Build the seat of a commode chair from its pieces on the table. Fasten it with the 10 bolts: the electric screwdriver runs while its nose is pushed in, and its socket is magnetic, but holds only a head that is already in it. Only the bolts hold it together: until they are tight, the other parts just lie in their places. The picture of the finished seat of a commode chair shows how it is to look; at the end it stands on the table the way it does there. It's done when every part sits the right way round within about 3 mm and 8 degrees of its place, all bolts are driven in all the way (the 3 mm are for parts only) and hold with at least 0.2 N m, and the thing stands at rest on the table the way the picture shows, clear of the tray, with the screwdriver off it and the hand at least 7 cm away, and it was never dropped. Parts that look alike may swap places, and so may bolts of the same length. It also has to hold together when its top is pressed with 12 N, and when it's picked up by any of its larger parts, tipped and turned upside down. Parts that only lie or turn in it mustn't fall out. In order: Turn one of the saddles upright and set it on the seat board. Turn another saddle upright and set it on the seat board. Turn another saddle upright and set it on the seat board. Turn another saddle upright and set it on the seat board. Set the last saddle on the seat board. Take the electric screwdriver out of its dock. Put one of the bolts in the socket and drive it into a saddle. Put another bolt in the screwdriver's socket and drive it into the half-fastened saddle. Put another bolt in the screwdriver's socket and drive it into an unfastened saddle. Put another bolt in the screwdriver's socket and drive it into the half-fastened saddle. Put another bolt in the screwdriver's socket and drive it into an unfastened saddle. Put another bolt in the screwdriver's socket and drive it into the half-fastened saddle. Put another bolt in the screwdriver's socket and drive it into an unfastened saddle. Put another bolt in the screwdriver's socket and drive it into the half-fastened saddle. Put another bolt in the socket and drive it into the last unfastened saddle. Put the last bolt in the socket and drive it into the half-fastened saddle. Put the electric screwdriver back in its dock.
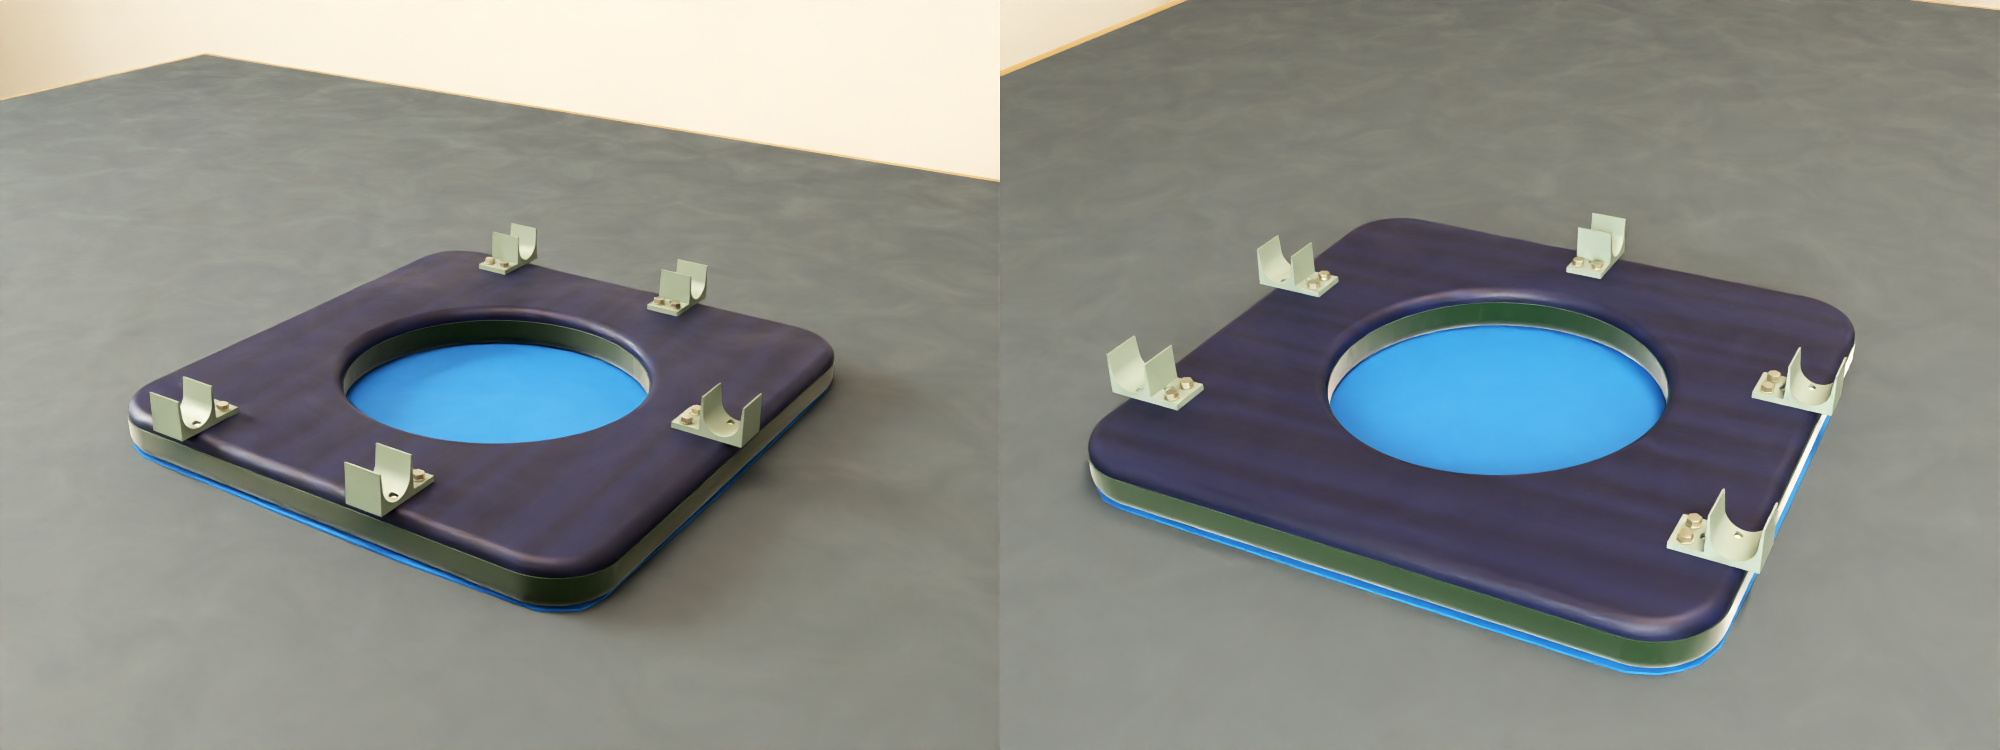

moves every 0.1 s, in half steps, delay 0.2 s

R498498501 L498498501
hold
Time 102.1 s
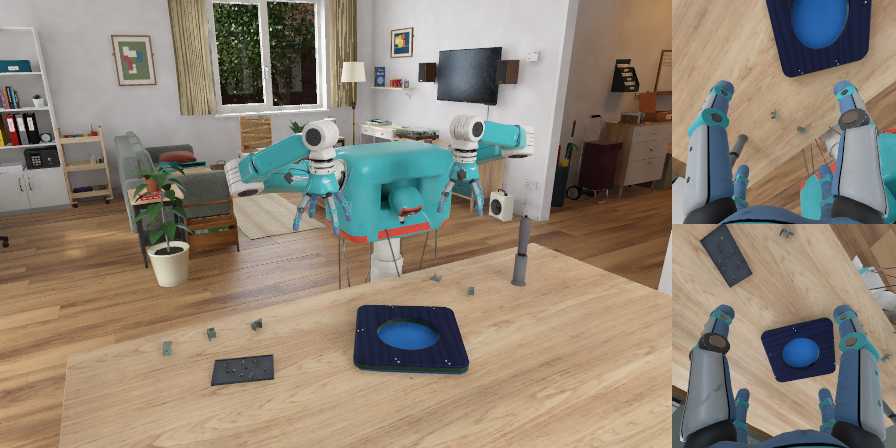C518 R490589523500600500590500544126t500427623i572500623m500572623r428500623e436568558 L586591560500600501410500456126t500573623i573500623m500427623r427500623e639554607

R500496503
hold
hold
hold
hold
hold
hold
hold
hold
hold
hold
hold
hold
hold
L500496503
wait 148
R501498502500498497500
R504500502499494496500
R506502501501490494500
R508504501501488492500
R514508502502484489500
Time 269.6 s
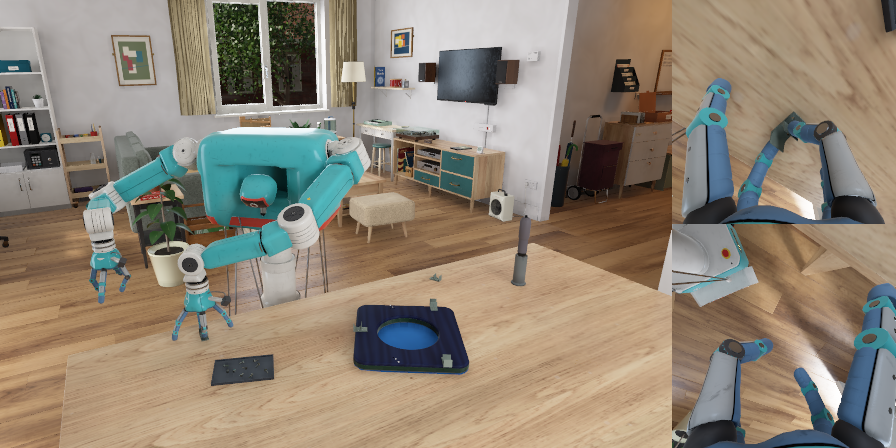C518 R332650557500600500401500484037t500475623i596500609m500526623r406500611e307599625 L405669530500600500541500409018t500515623i575500622m500484623r425500622e474596537

L542430489500532500500
L566450481502550499500
L584470473502564499500
L592486469500572500500
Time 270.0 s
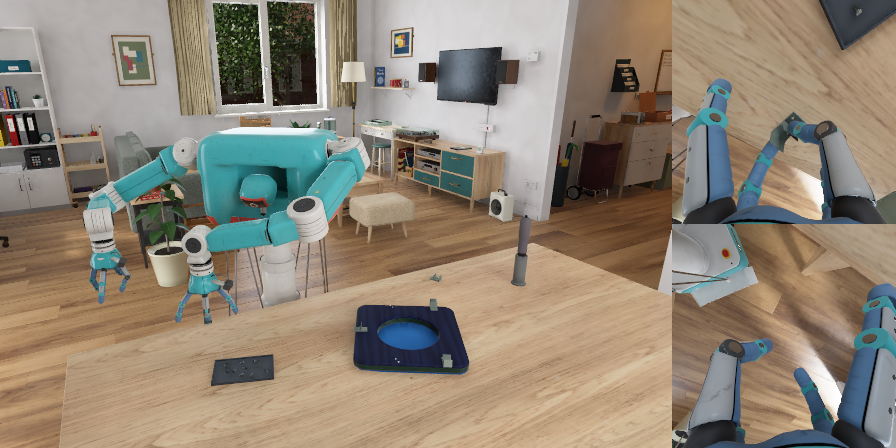C518 R332650557500600500401500484037t500475623i596500609m500526623r406500611e307599625 L411655528500600500524500403018t500515623i575500622m500484623r425500622e480589530

L590494471500572500500
L592496469502574499500
L593496468502574499500
L593496468500572500500
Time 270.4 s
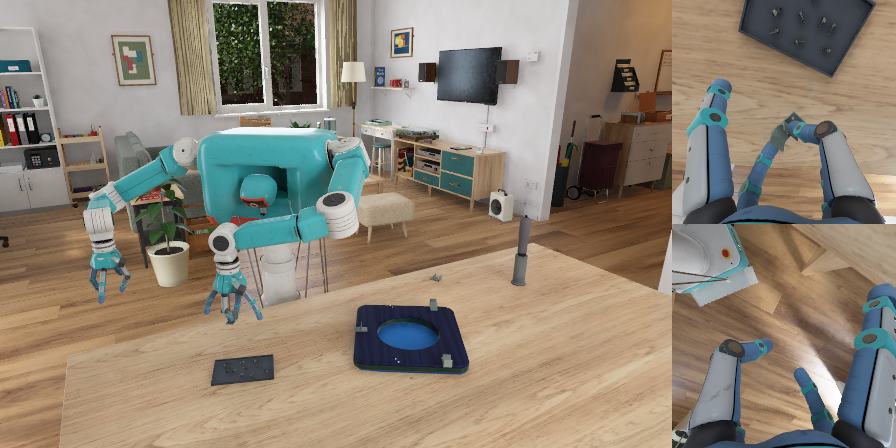C518 R332650557500600500401500484037t500475623i596500609m500526623r406500611e307599625 L433652520500600500464500407018t500515623i575500622m500484623r425500622e504583522

L592498469500572500500
L590498471502574499500
L590496471502574499500
L590496471500572500500
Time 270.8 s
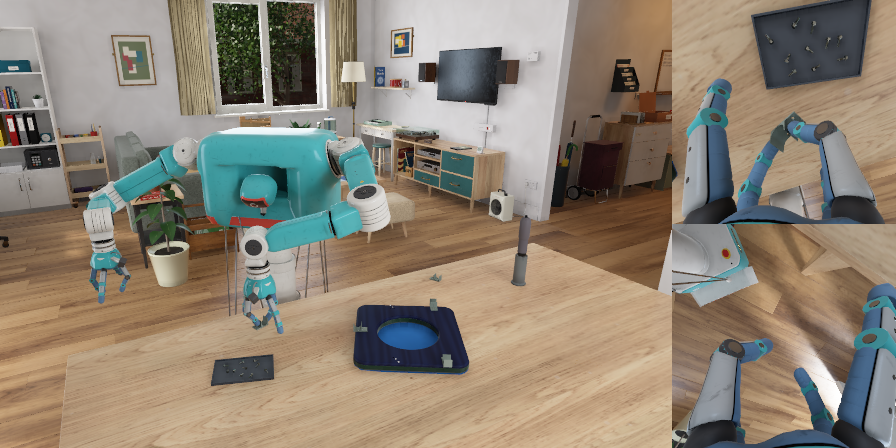C518 R332650557500600500401500484037t500475623i596500609m500526623r406500611e307599625 L451653513500600501424501434018t500515623i575500622m500484623r425500622e519580521

L592496469500572500500
L592494469500572500500
L593496468500574500500
L590496471500574500500
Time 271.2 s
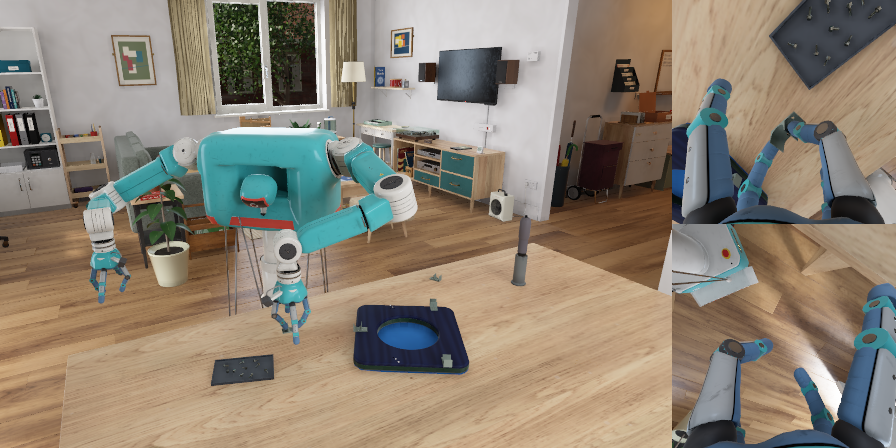C518 R332650557500600500401500484037t500475623i596500609m500526623r406500611e307599625 L472652506501600501401501484018t500515623i575500622m500484623r425500622e535574524

L593496471500574500500
L592496469500574500500
L593498468500574500500
L595498470500574500500
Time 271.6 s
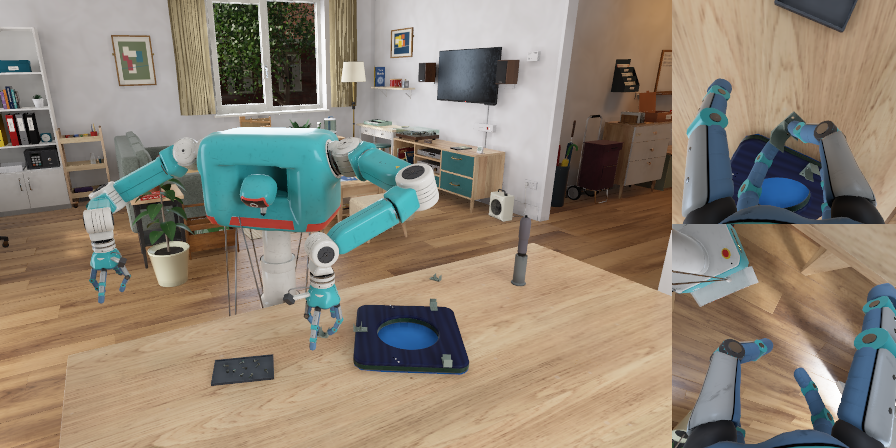C518 R332650557500600500401500484037t500475623i596500609m500526623r406500611e307599625 L492652499500600501408500539018t500515623i575500622m500484623r425500622e549569529

L591496472500574500500
L590496471500574500500
L592496469500572500500
L593500468500574500500
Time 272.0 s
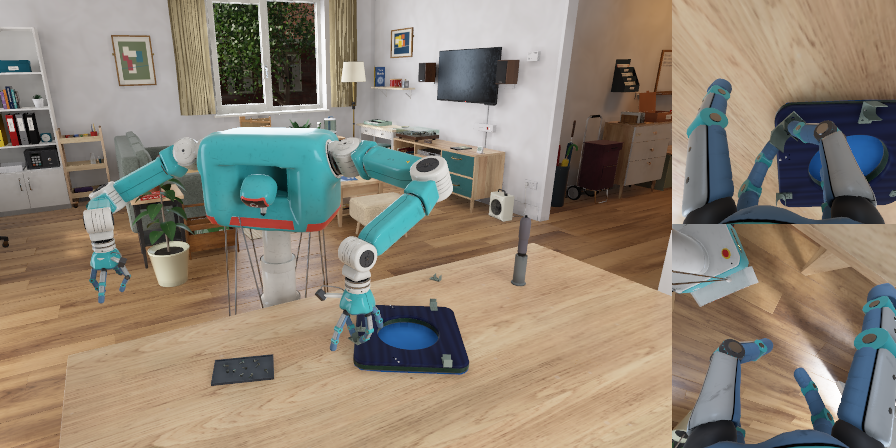C518 R332650557500600500401500484037t500475623i596500609m500526623r406500611e307599625 L513652492500600501443499582018t500515623i575500622m500484623r425500622e559566536

L586506471500570500500
L572514477500558500500
L553520484499542498500
L527524493499522498500
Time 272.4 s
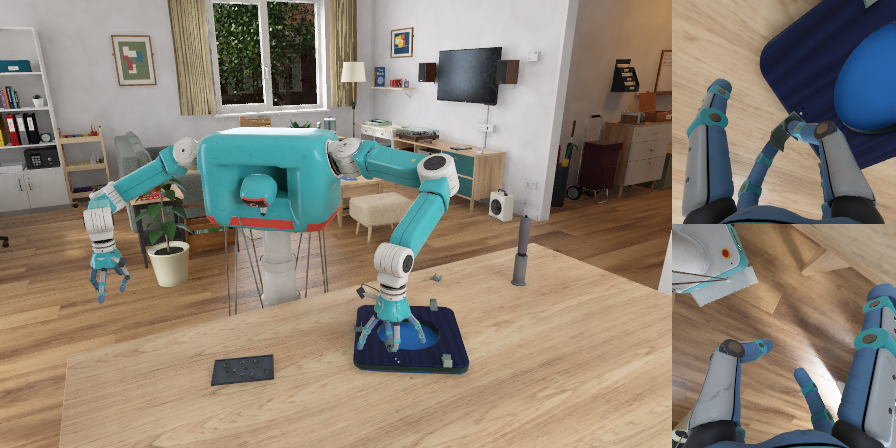C518 R332650557500600500401500484037t500475623i596500609m500526623r406500611e307599625 L534655485500600501496499600018t500515623i575500622m500484623r425500622e565566541

L507524500500508500500
L498520501
L498512501
hold
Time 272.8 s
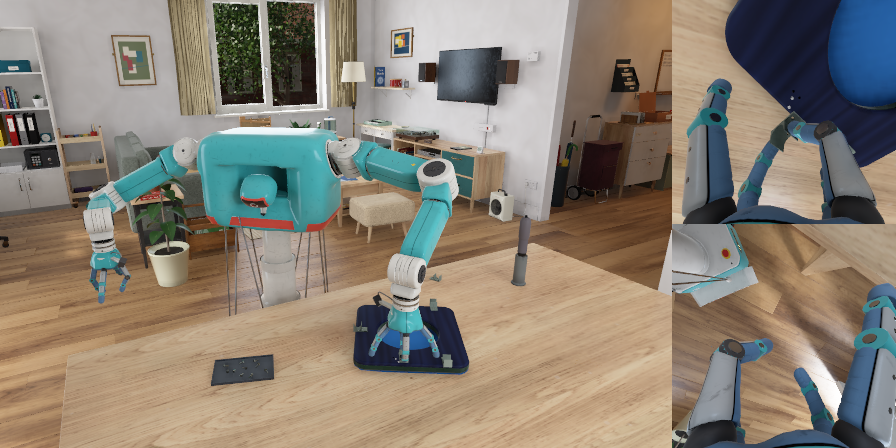C518 R332650557500600500401500484037t500475623i596500609m500526623r406500611e307599625 L537660484500600501507499600018t500515623i575500622m500484623r425500622e564569540

hold
hold
hold
hold
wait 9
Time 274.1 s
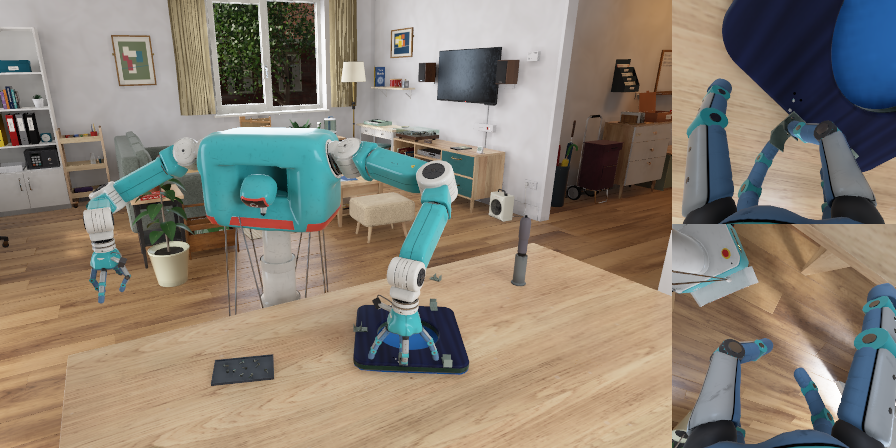C518 R332650557500600500401500484037t500475623i596500609m500526623r406500611e307599625 L537661484500600501506499600018t500515623i575500622m500484623r425500622e564570540

hold
L500498503
L496500508t500493496
L492500513e502492499
L489500516
L487500517500502500500t500493497
L489504518
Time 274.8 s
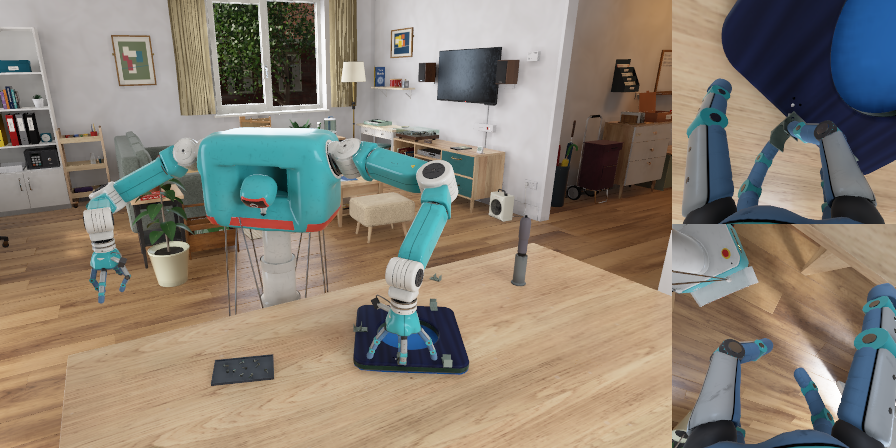C518 R332650557500600500401500484037t500475623i596500609m500526623r406500611e306600625 L536662485500600501506499600018t500515623i575500622m500484623r425500622e564569540

L493508515
L496508508
L497506502
hold
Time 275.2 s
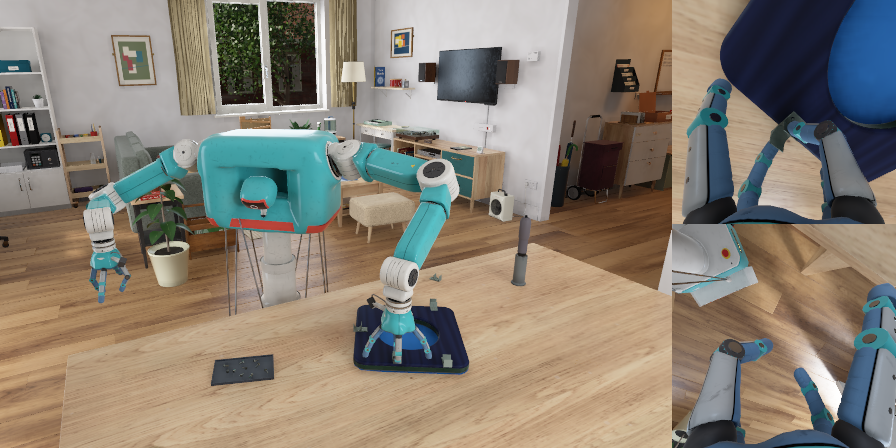C518 R332650557500600500401500484037t500475623i596500609m500526623r406500611e306600625 L534663489500600501507499600018t500515623i575500622m500484623r425500622e564569540

hold
L501496502
hold
hold
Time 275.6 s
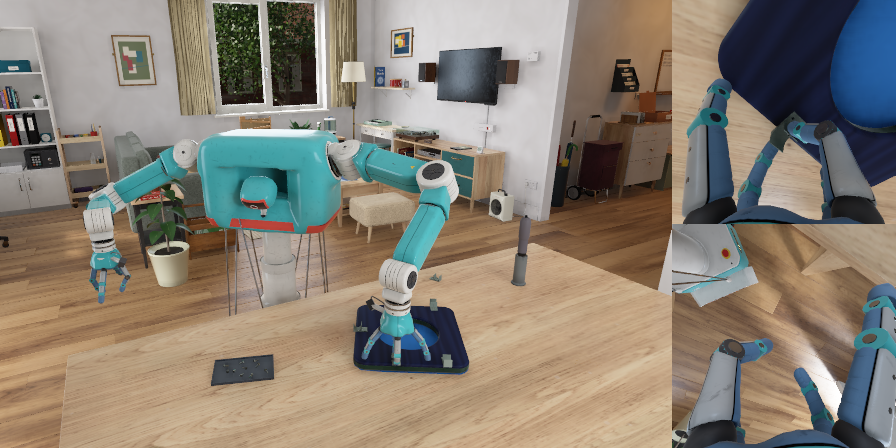C518 R332650557500600500401500484037t500475623i596500609m500526623r406500611e306600625 L533664489500600501507499600018t500515623i575500622m500484623r425500622e564570540

Lt500494497m500508497
Lt500498499m500503499
Lt500501500m500499500
Lt500502500m500498500
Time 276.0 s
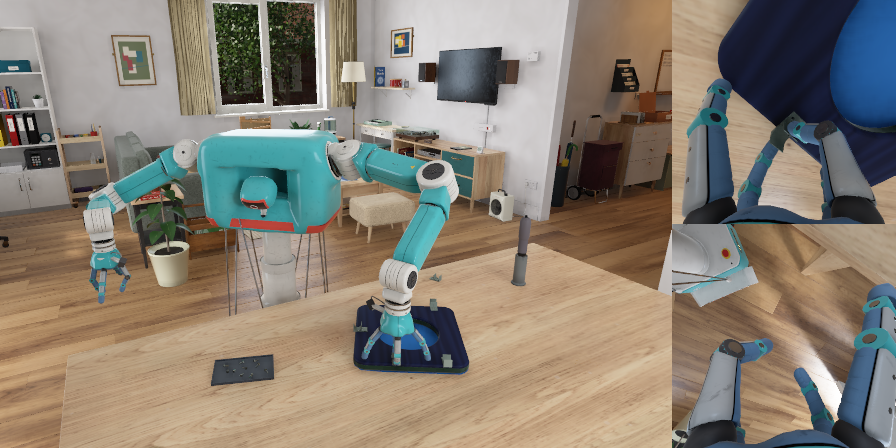C518 R332650557500600500401500484037t500475623i596500609m500526623r406500611e306600625 L533664489500600501507499600018t500514623i575500622m500484623r425500622e564570540

Lt500503500m500497500
Lt500504500m500496500
Lt500508500i509500495m500493500r491500496
Lt500507500i512500494r488500494
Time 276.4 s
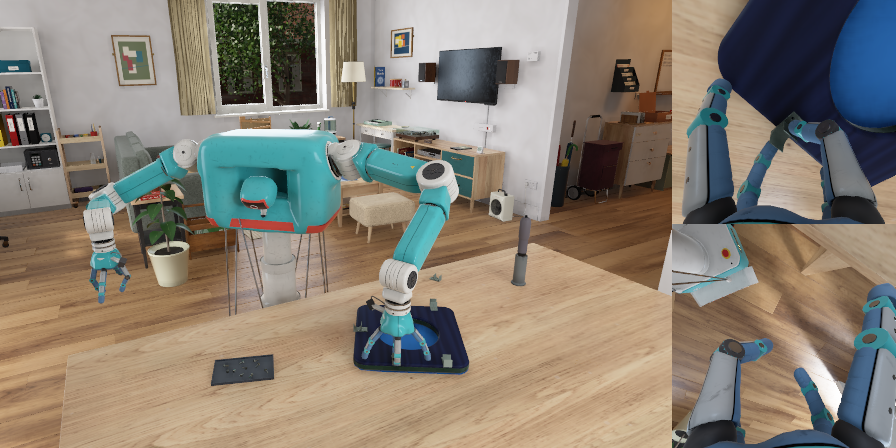C518 R332650557500600500401500484037t500475623i596500609m500526623r406500611e306600625 L533664489500600501507499600022t500517623i575500622m500481623r425500622e564570540

Lt500506500i514500491r485500492
Li511500493r488500492
Lr490500493
Li505500496r494500495
